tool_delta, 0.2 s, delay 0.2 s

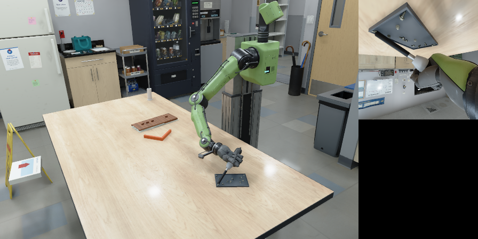R 243 663 1054, 31 -47 -82, 71 69 -13, 0, tips 35 63 103, 20 37 69, 5 36 69, -9 32 63. Base. Camera 778, -2 40 92, 100 4 0

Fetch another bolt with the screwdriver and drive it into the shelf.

R501501499500500500500t499502499i502508488m500510488r499511491 B500500500
